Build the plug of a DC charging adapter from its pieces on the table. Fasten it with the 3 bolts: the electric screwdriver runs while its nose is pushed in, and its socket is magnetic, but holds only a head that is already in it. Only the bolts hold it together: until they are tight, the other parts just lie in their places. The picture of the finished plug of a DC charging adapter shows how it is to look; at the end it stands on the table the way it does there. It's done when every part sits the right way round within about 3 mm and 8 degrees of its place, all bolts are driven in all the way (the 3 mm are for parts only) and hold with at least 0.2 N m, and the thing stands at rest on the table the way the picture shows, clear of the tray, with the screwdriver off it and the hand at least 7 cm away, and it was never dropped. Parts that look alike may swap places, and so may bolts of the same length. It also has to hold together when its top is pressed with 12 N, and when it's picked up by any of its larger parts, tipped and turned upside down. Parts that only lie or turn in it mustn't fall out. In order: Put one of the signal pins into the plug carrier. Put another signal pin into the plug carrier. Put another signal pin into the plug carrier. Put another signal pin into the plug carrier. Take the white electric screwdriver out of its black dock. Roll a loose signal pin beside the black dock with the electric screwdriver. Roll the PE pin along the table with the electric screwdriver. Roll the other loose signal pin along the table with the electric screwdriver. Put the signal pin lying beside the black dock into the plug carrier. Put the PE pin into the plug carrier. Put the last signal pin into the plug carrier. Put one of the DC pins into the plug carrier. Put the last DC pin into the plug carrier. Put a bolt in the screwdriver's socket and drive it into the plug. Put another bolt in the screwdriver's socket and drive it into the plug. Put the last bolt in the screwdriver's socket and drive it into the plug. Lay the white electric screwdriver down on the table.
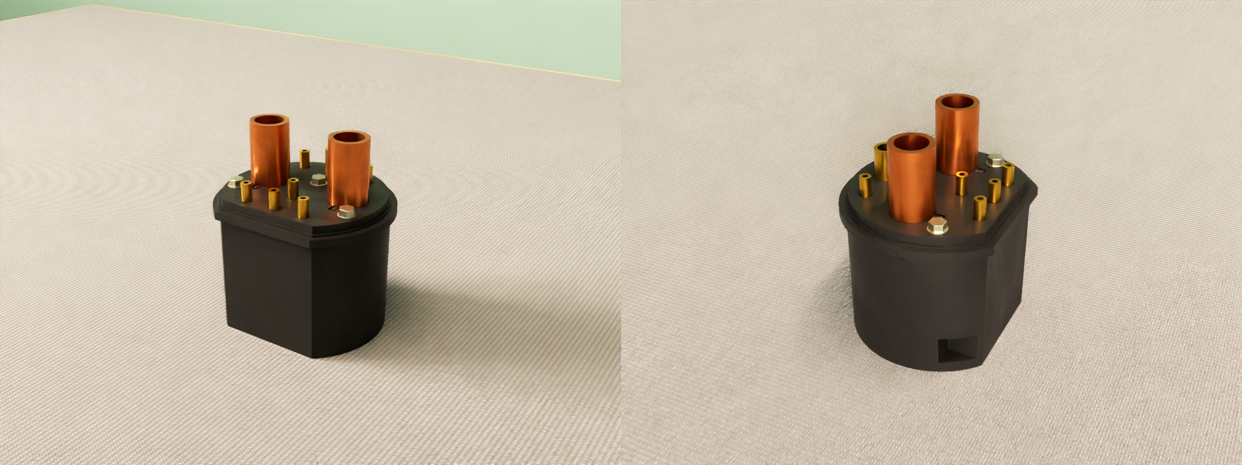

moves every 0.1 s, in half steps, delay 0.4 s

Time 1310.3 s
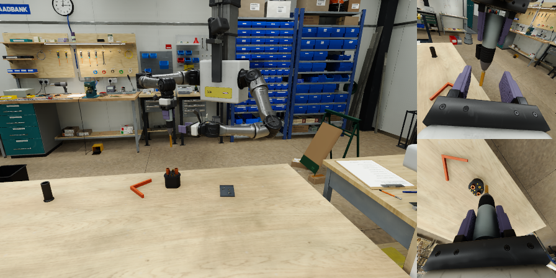C519 R441578579501600501544499590037e393531647 L460588571411504546546499589056e580588569

L548522471485492465500
L548518471485494465500
L547518474487494464500
L549522473488492463500
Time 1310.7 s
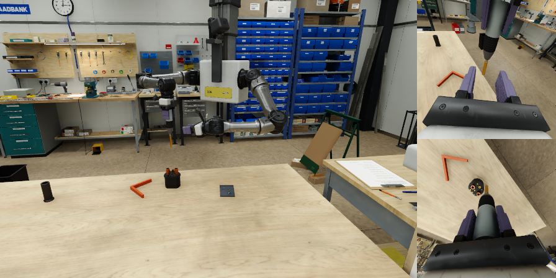C519 R441578579501600501544499590037e393531647 L466591567411520542542499591036e587578564

L550526470488492466500
L550530470487494464500
L550532470488494463500
L550536470489494465500
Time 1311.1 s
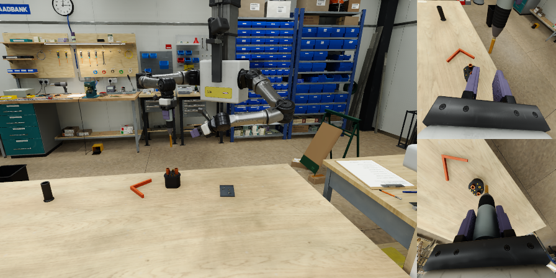C519 R441578579501600501544499590037e393531647 L476595561418547533537498593028e594562558

L551544472489492465500
L552550473491492464500e497480495
L552558473491492464500
L551568472491494464500
